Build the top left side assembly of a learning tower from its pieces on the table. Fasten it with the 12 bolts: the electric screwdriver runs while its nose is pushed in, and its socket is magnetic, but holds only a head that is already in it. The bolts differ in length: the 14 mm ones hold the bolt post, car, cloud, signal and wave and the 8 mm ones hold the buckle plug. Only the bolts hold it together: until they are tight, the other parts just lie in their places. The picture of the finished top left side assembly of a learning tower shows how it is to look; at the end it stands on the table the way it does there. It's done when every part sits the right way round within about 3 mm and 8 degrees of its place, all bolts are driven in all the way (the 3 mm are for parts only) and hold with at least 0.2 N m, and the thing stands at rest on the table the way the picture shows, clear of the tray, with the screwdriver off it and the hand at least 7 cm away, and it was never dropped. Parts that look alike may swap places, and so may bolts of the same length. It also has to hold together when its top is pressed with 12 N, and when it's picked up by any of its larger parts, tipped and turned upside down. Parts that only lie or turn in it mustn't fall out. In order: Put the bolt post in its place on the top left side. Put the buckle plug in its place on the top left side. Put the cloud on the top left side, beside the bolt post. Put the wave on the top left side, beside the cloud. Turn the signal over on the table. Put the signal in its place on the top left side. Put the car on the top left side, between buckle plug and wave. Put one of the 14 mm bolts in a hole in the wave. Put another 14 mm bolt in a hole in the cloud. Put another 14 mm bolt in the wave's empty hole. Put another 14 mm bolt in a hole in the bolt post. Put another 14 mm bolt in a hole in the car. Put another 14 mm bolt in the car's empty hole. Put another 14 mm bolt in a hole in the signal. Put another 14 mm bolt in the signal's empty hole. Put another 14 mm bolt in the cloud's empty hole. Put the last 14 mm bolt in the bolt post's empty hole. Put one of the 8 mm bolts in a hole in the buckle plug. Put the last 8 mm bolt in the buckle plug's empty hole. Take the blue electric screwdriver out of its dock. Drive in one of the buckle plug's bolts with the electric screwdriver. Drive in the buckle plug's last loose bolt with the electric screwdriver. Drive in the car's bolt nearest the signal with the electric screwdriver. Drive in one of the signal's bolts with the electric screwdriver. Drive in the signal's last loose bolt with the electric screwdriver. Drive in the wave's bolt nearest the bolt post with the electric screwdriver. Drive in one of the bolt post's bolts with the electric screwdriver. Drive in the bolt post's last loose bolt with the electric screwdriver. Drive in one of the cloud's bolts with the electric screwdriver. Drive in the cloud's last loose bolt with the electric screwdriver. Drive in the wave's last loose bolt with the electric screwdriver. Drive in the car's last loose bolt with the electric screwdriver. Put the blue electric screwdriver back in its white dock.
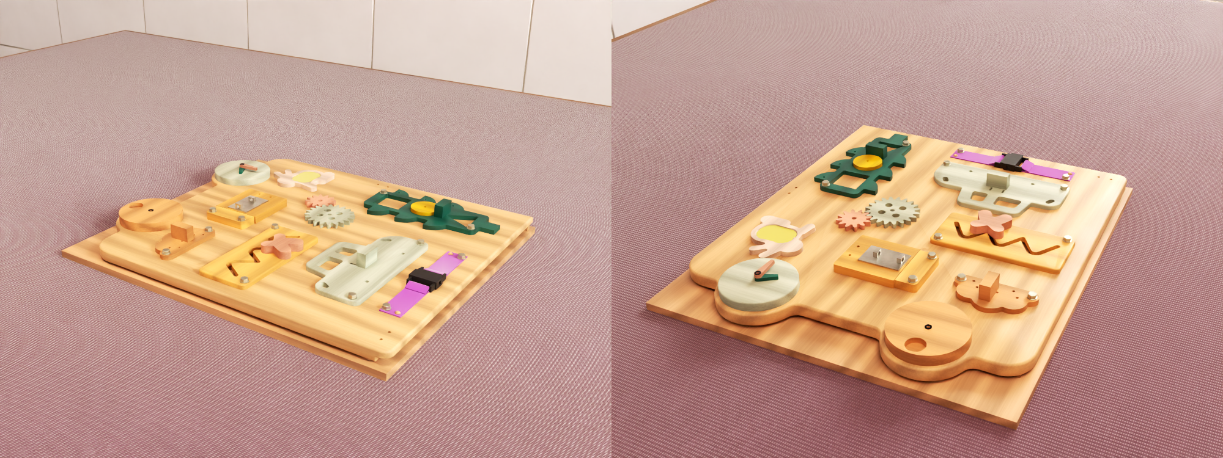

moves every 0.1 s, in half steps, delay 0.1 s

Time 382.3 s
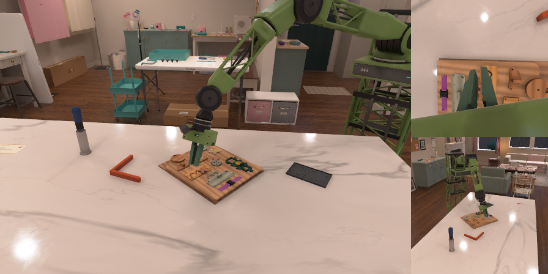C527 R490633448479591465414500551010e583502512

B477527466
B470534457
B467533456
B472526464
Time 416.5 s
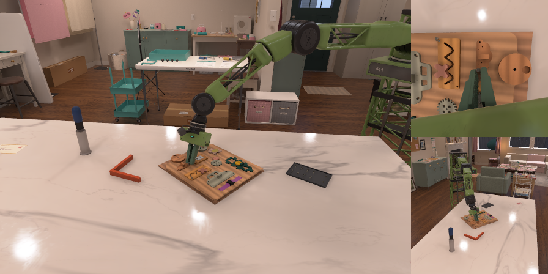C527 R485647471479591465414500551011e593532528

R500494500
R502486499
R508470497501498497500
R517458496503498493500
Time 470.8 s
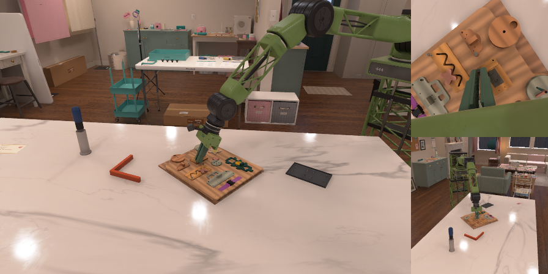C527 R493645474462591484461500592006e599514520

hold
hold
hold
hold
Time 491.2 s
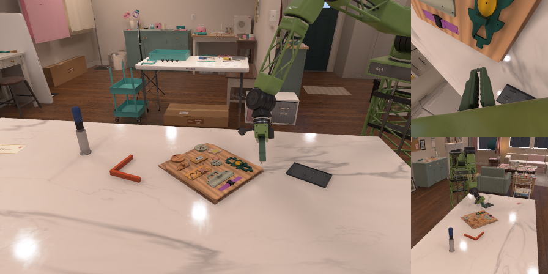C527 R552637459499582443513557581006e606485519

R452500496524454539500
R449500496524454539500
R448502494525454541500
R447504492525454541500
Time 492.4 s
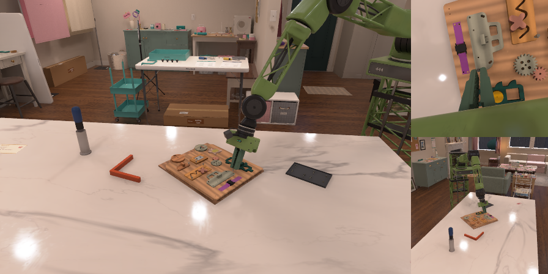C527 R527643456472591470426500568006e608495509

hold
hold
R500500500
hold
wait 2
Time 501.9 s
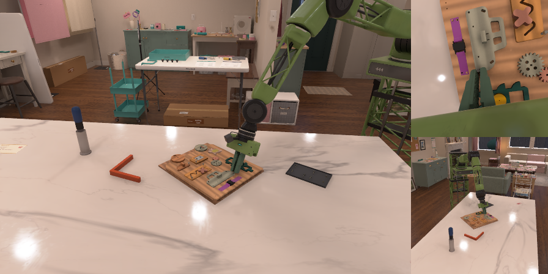C527 R527647456472591470427500568006e608498509

R500504500
R500504500
hold
hold
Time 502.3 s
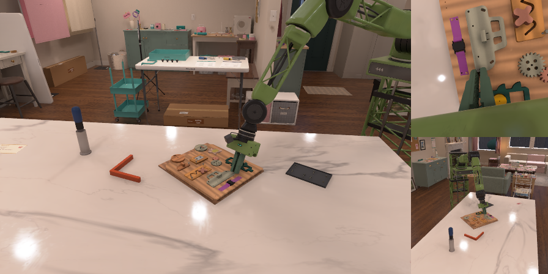C527 R527647456472591470427500568006e608498509

R500506500
hold
R500504500
hold
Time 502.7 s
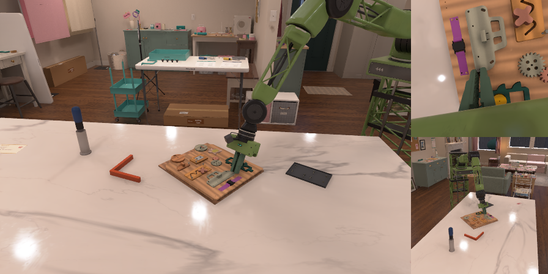C527 R527647456472591470427500568006e608498509

hold
hold
hold
hold
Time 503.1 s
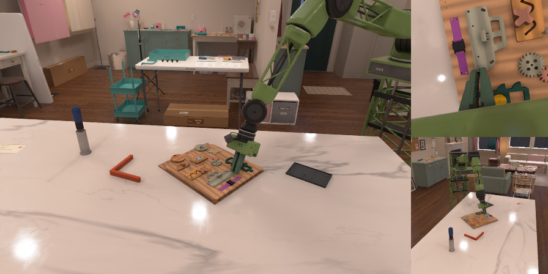C527 R527647456472591470427500568006e608498509

hold
hold
hold
hold
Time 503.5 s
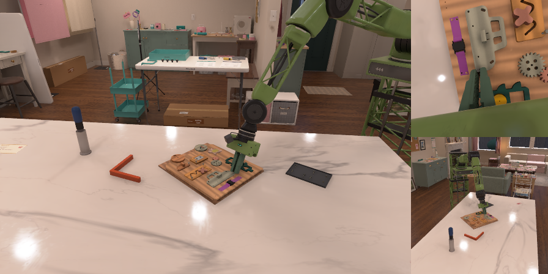C527 R527647456472591470427500568006e608498509

hold
hold
hold
hold
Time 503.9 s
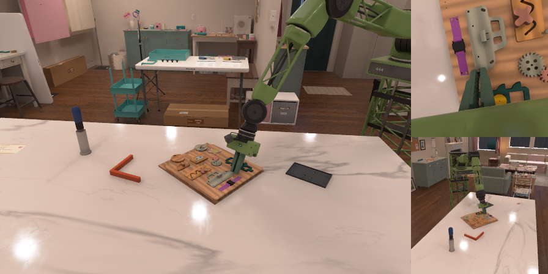C527 R527647456472591470427500568006e608498509

hold
hold
hold
hold
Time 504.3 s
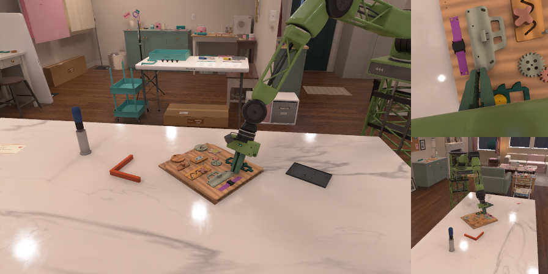C527 R527647456472591470427500568006e608498509

hold
hold
hold
hold
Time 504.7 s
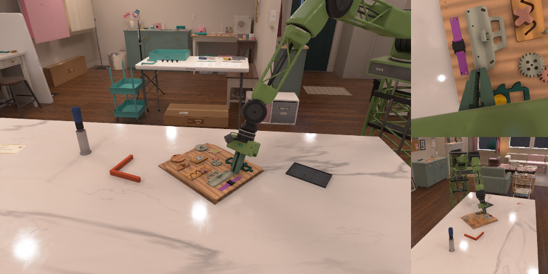C527 R527647456472591470427500568006e608498509

hold
hold
hold
hold
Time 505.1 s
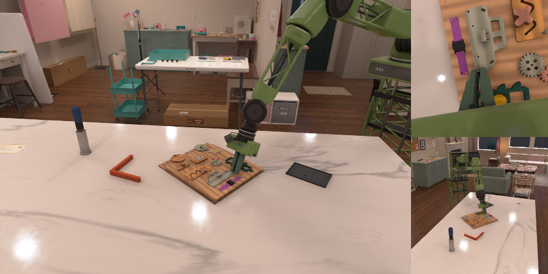C527 R527647456472591470427500568006e608498509

hold
hold
hold
hold
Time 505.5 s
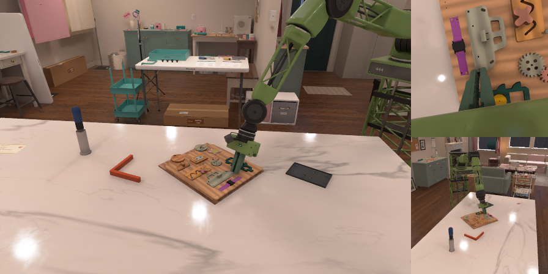C527 R527647456472591470427500568006e608498509

hold
hold
hold
hold
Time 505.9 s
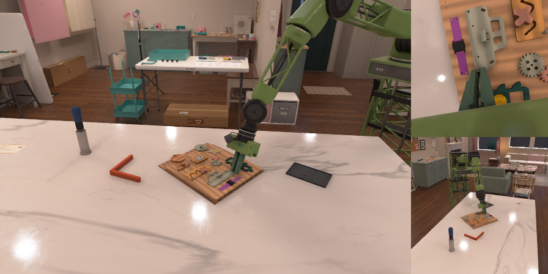C527 R527647456472591470427500568006e608498509

hold
hold
hold
hold
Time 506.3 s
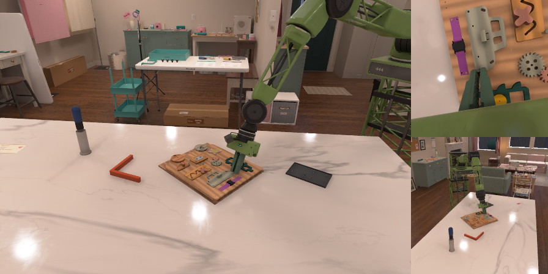C527 R527647456472591470427500568006e608498509

hold
hold
hold
hold
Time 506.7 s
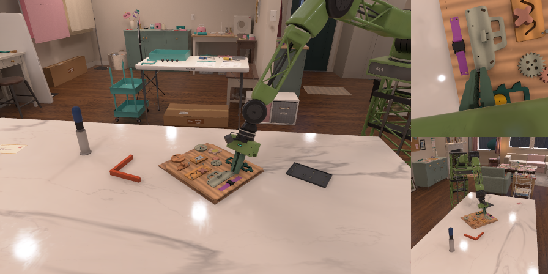C527 R527647456472591470427500568006e608498509

hold
hold
hold
hold
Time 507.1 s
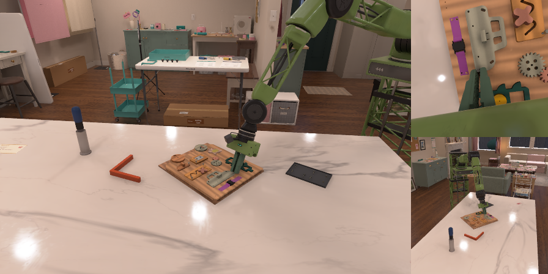C527 R527647456472591470427500568006e608498509

hold
hold
hold
hold
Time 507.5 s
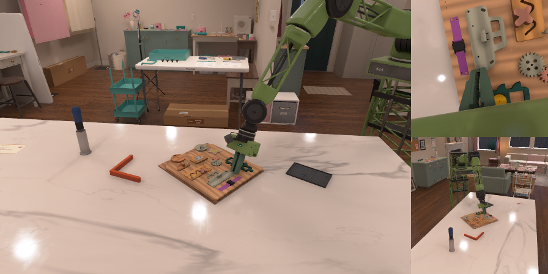C527 R527647456472591470427500568006e608498509

hold
hold
hold
hold
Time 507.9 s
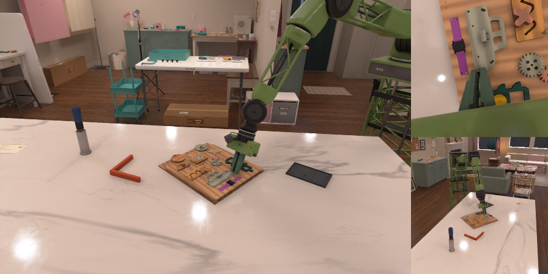C527 R527647456472591470427500568006e608498509

hold
hold
hold
hold
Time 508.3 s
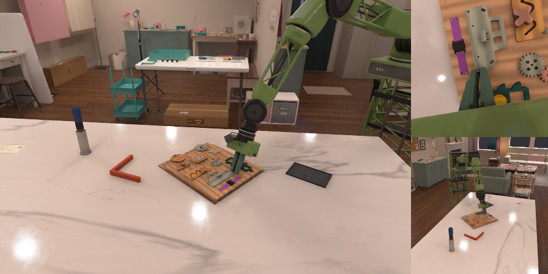C527 R527647456472591470427500568006e608498509

hold
hold
hold
hold
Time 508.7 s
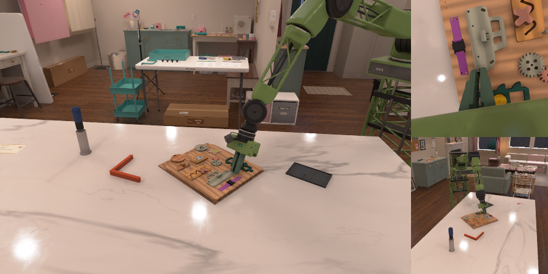C527 R527647456472591470427500568006e608498509

hold
hold
hold
hold
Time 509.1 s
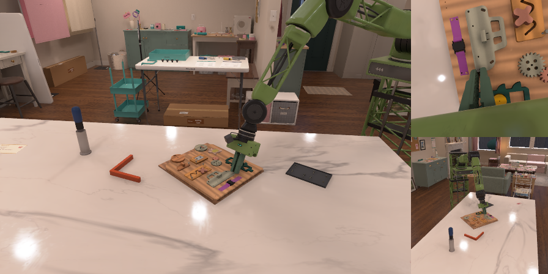C527 R527647456472591470427500568006e608498509

hold
hold
hold
hold
hold
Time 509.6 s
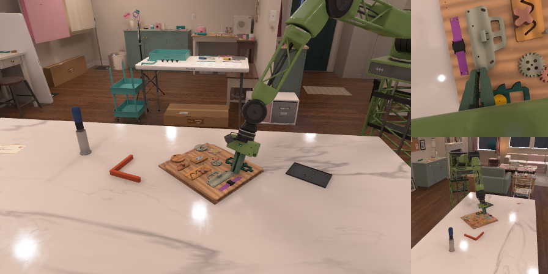C527 R527647456472591470427500568006e608498509

hold
hold
hold
hold
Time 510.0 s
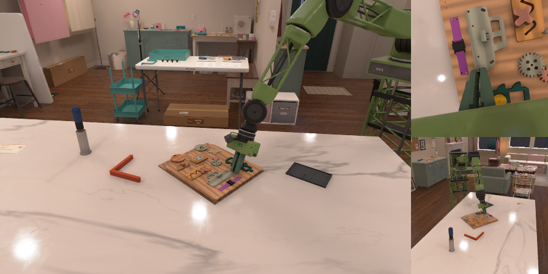C527 R527647456472591470427500568006e608498509

hold
hold
hold
hold
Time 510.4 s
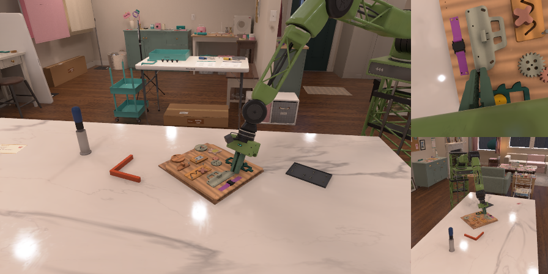C527 R527647456472591470427500568006e608498509

hold
hold
hold
hold
hold
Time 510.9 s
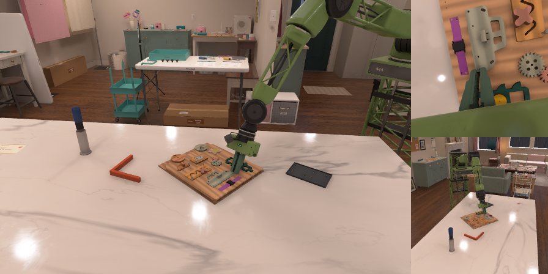C527 R527647456472591470427500568006e608498509

hold
hold
hold
hold
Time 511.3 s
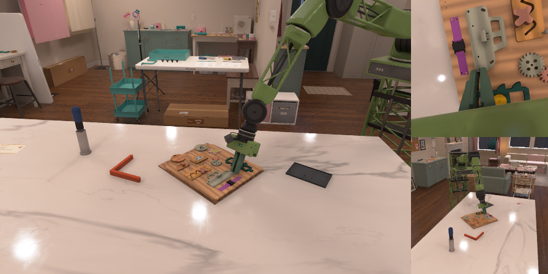C527 R527647456472591470427500568006e608498509

hold
R500502500
R500500500
R498498501
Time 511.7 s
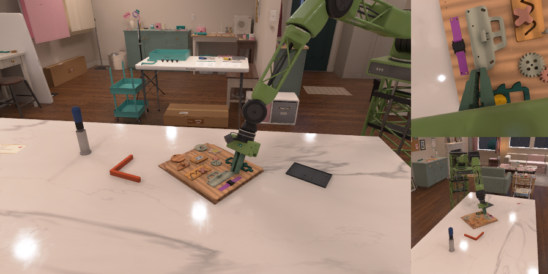C527 R527647456472591470427500568006e608498509

R498498501500500500514
R500498500500500500504
hold
R501498497
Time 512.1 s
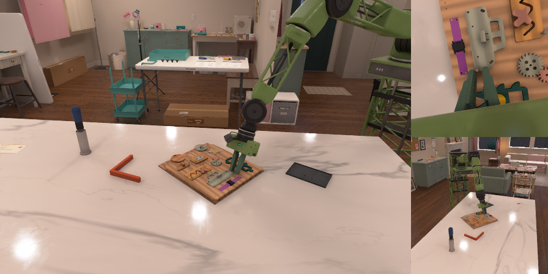C527 R527646457472591470427499568016e608498509

R499490498
R503474501499502498500
R508462502497506495500
R519462504492514488500
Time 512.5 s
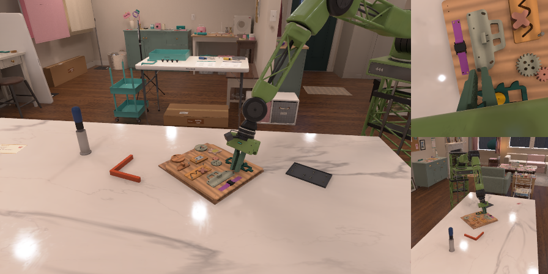C527 R528643456473591470427501569010e609493509

R532470505488522479500
R547480505483530468504
R559492506479540461500
R565500504477544458500
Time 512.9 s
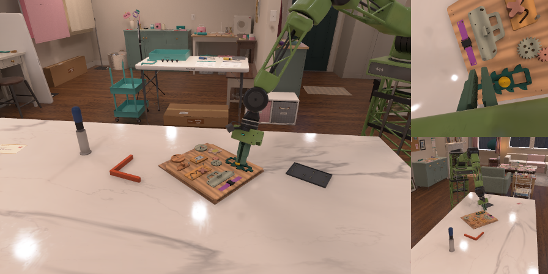C527 R536637457483592465444520580014e609487513

R567498503475544456497
R565498504476546454500
R565498507476546454500
R563500508475546456500
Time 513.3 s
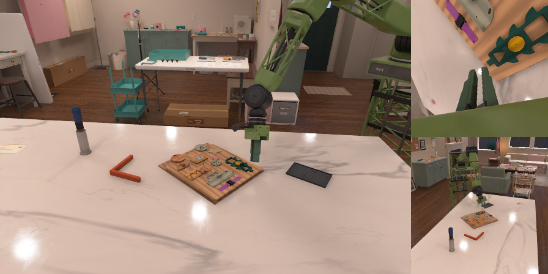C527 R550637458498588452485547587011e608484517

R562498509475546456500
R558496507477546455500
R554496505477546455500
R555498506477546455500
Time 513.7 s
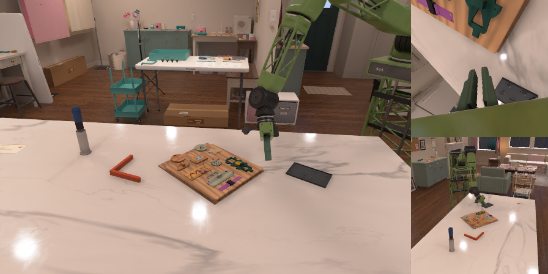C527 R563636460505577437532559574011e606483521

R559500509478548457500
R560500508479548458500
R559498506479548458500
R555500506479548458500
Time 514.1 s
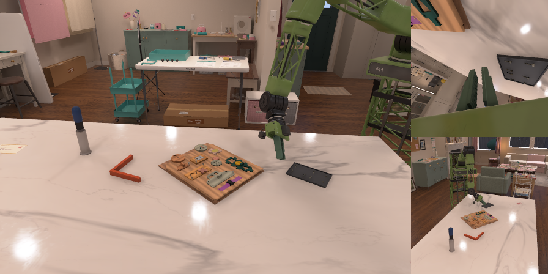C527 R576635461502565424573551545011e605484523

R551502507480550460500
R552502509484550462500
R554500512487550466500
R553498515486550468500
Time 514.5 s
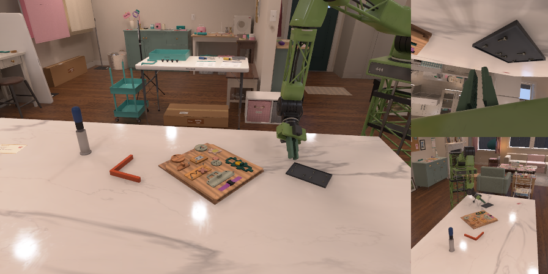C527 R588635463488555417595530506011e606486519

R554500516488548472500
R556504515490546475500
R555508514493544478500
R549514513496540483500
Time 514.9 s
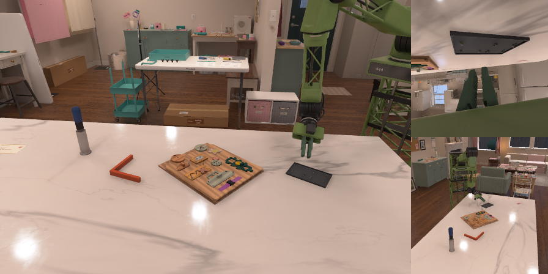C527 R600636467469553421595509469011e610488510

R542520513497532488500
R533522509497524492500
R522520507499516496500
R511512502
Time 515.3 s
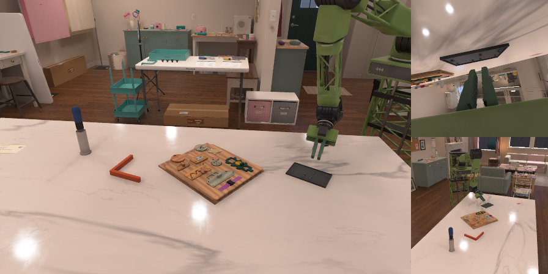C527 R608640469457554428586500449011e614493500

R504506502
hold
hold
hold
